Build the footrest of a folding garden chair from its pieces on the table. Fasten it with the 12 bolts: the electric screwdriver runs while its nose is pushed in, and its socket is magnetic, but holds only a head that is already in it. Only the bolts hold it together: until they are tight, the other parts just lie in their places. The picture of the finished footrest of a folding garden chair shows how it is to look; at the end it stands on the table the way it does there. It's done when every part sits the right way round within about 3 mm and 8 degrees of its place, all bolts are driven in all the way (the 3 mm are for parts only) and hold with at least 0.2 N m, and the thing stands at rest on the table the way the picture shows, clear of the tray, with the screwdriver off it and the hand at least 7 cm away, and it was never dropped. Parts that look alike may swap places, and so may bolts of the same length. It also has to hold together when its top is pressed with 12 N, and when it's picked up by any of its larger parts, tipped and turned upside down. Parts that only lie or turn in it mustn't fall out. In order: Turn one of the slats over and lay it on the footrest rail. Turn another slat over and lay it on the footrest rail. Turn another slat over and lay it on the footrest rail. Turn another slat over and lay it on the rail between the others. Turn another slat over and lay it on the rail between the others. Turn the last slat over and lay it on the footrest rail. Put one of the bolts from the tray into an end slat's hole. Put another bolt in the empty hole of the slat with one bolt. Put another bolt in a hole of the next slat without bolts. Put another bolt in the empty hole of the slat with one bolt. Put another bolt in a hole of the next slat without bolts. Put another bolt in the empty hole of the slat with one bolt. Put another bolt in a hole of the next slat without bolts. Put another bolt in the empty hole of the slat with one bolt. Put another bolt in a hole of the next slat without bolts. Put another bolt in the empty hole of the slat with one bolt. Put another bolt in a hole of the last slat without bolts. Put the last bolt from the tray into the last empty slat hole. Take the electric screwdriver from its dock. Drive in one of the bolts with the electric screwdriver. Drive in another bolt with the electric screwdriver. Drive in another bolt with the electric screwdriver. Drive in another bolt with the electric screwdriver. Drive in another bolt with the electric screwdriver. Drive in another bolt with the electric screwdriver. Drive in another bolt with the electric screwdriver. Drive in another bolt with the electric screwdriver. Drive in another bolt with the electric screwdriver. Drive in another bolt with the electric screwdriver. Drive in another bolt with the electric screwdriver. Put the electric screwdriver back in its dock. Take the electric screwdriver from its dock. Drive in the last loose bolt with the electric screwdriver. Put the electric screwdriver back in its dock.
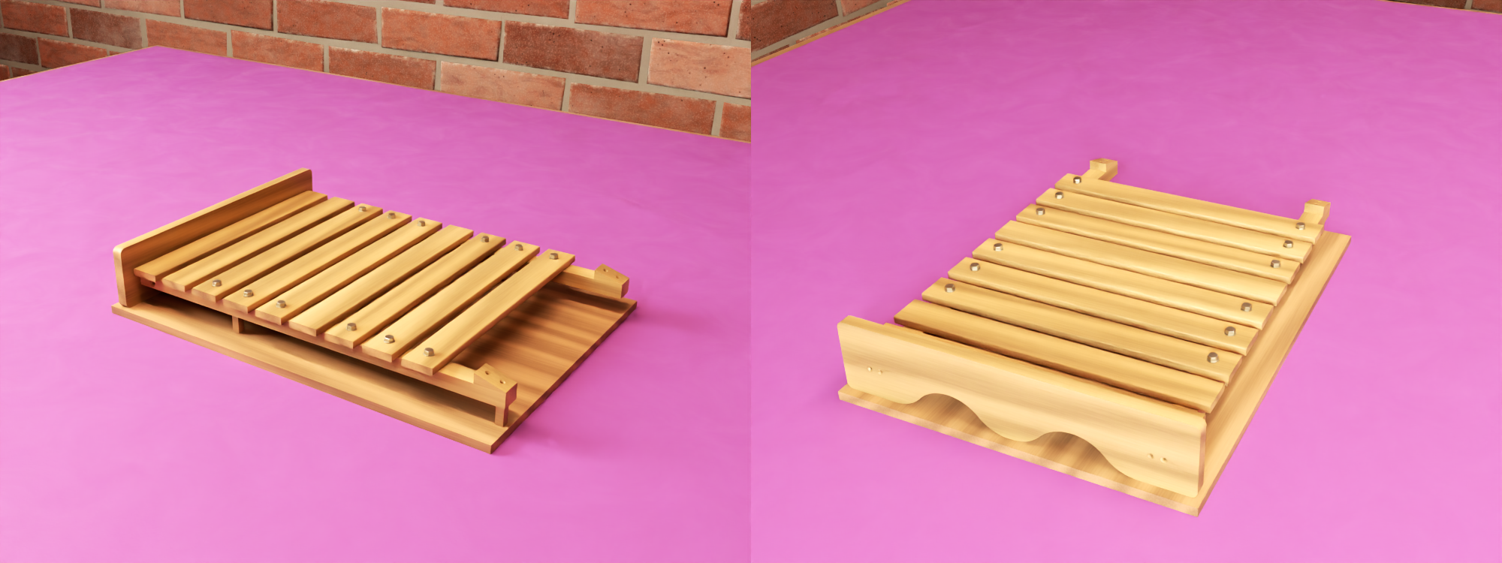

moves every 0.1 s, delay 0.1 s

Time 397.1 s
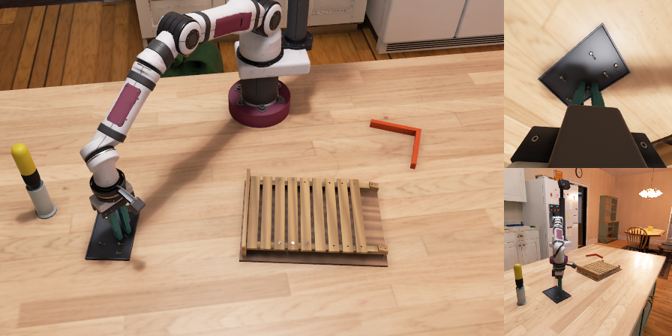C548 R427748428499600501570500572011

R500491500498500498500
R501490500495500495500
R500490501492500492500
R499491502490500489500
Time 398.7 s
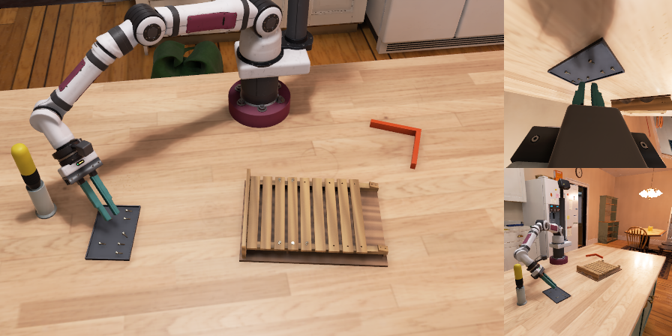C548 R423738432548574453570501572011

R501505499
hold
hold
hold
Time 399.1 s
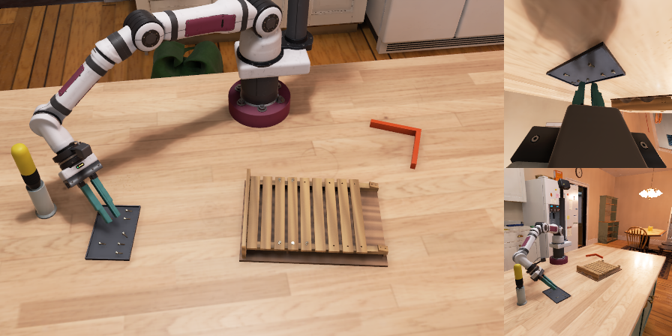C548 R423740432550572452570500572011

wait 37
R500500500499500500500
R501501499498500499500
R503502497498501498500
R506503495496501496500
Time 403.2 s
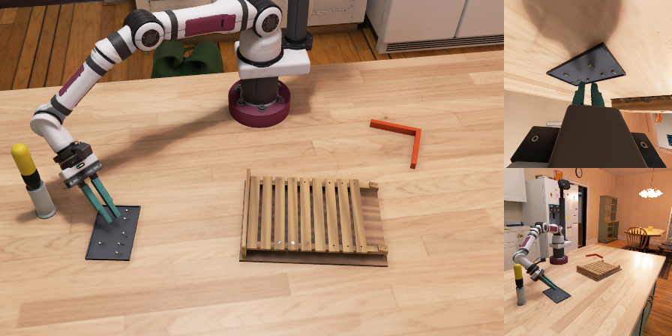C548 R423740432550571451570501572011

R508505493494500494500
R508506491494500494500
R509507491494500495500
R508508493496500496500
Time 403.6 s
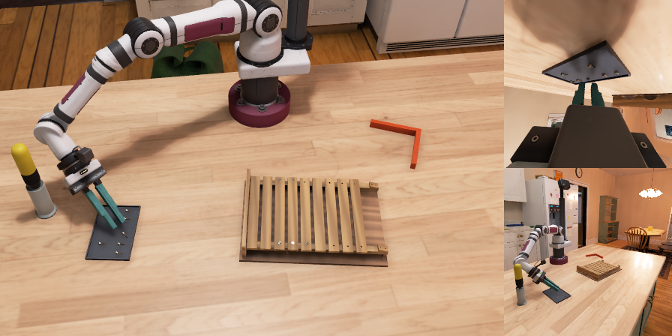C548 R426742429555563445570501571011

R505508495497501498500
R503507498
R501505499500500499497
hold
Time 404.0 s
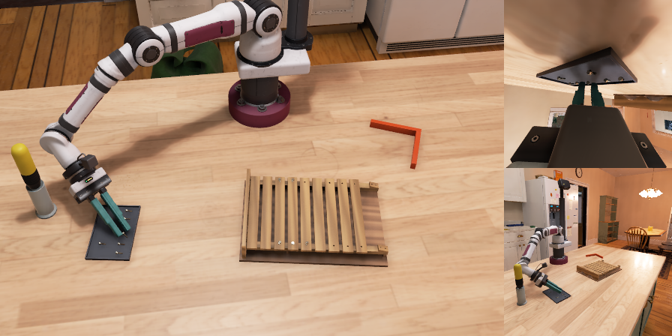C548 R429746426557559442571502571011

R500501500500500500497
hold
hold
hold
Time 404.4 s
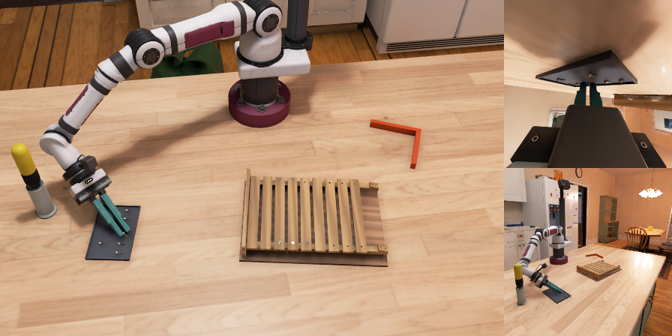C548 R429746426557558442570501571006

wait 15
R500500500
R500497500
R501492501500500501500
R504485502501500501500
R507479502502499502500
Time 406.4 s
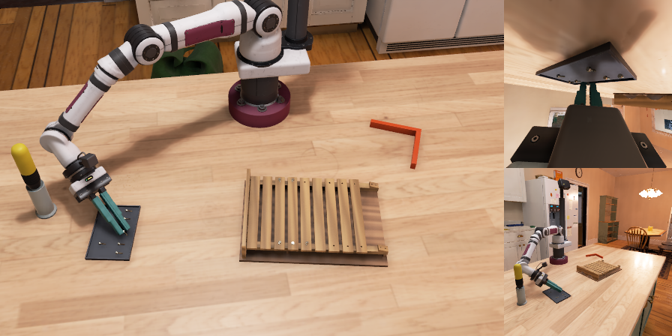C548 R429744427557559442571501571006

R514478504503499504500
R523480508505499506500
R531484510508498509500
R537488511510497512500
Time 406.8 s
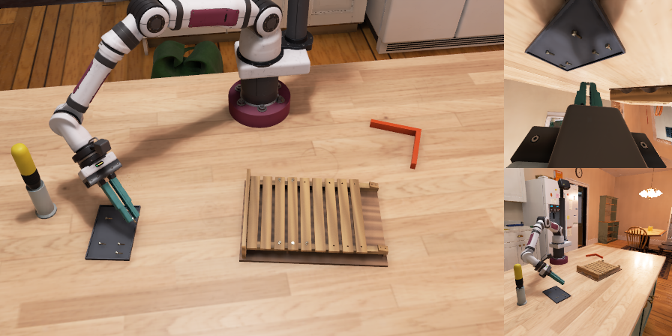C548 R437735429552566446570503571006

R542492513511497513500
R544495513512497513500
R543496513512497513500
R542497513512497513500
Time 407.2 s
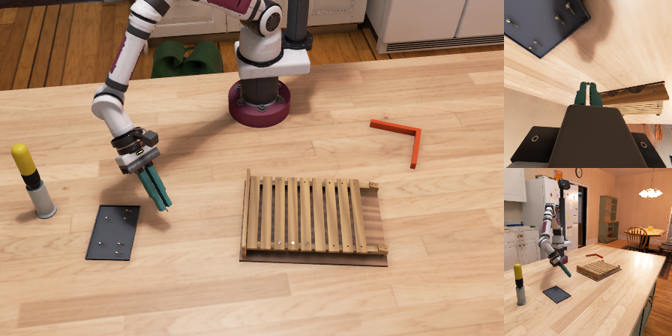C548 R455732434538583460567505574006

R542496514512497513500
R542495515512497513500
R542495515512497513500
R543496514512497513500
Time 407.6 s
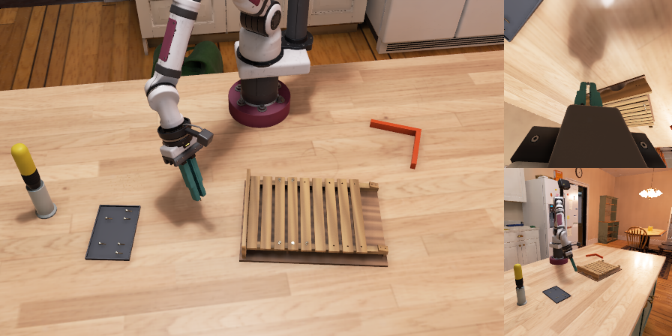C548 R473730440521595476563505577006

R544496513512497513500
R544496513512498513500
R543496513512498513500
R543496513512498513500
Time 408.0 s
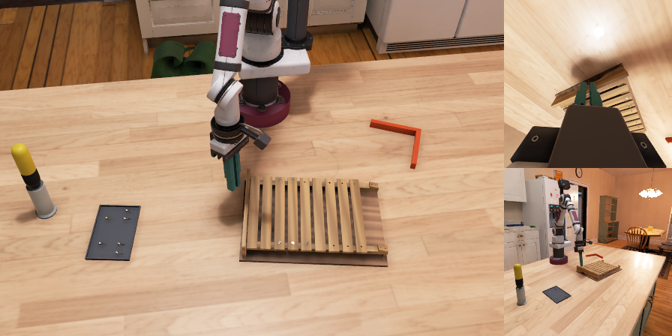C548 R492728446501600494560504580006

R542495513511498513500
R542494513511498513500
R542494513512498513500
R540496512511498513500
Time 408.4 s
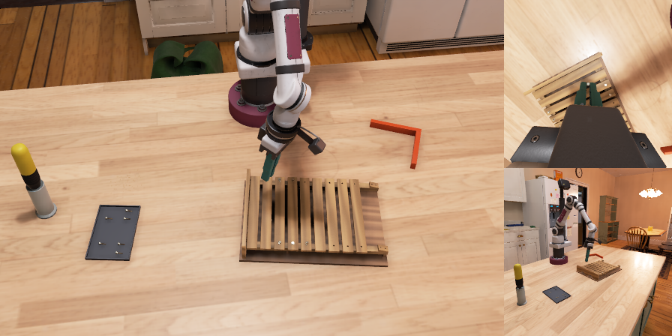C548 R510726451480598510556503582006

R538500512509498510500
R536504511507499507500
R530510508505499505500
R523515506503500503500
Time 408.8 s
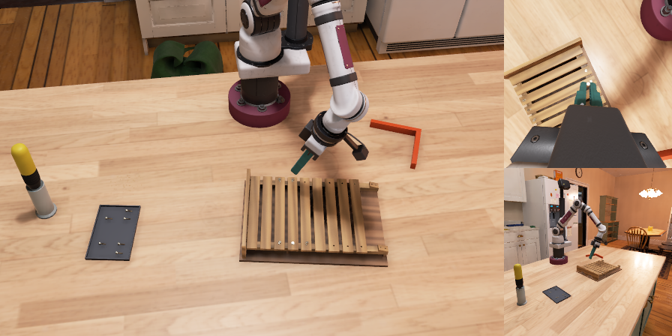C548 R526726456466592521554501584006

R515518504
R508517502501500499500
R503513501
R501508500
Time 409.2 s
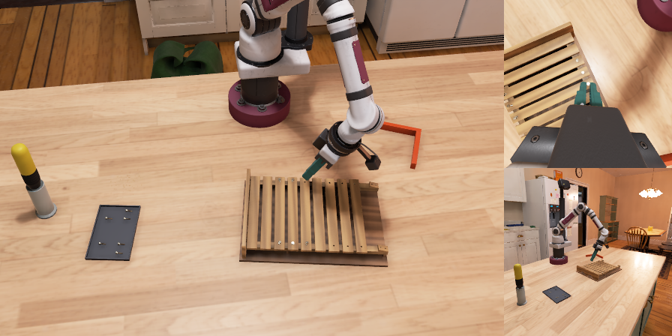C548 R531733458464590524554500584006

hold
hold
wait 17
R500501500
R499503501
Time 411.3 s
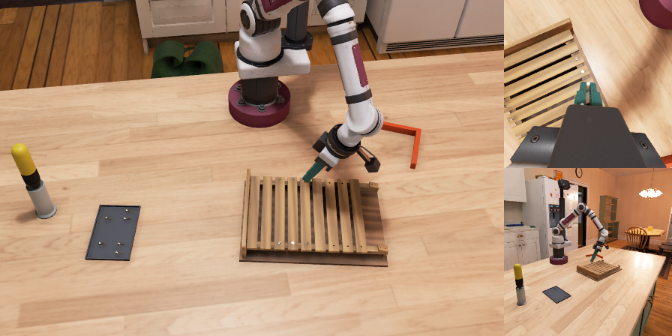C548 R531735458464591523554499584006

R499505501
R500505500
R500504500
R500502500
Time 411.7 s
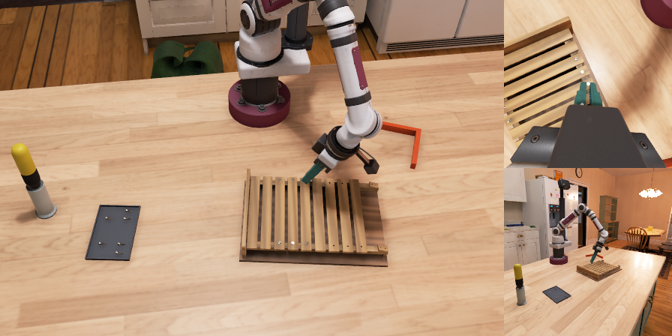C548 R531736458464590523554499584006

hold
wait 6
R500501500
R500502500
R500503500
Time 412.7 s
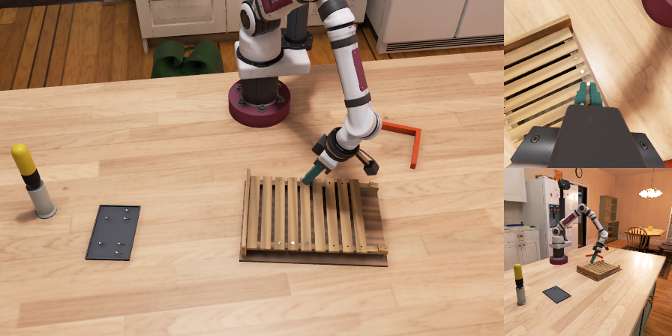C548 R531737458464591523554499584006

hold
hold
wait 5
R500500500500500500505
hold
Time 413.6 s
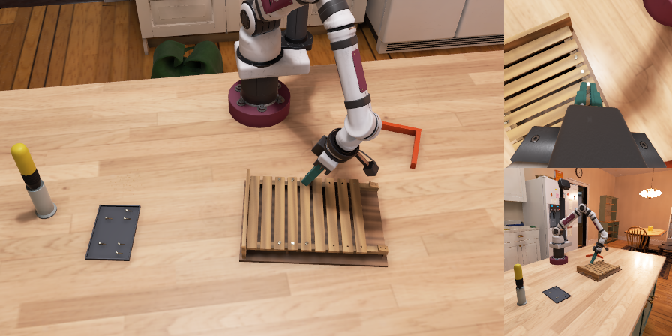C548 R531738458464591523554499584006

hold
hold
hold
R500499500
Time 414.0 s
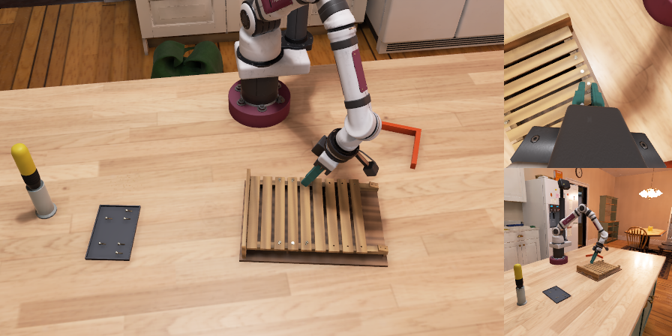C548 R531738458464591523554499584011

R500497500
R500493500
R501490499
R502490499
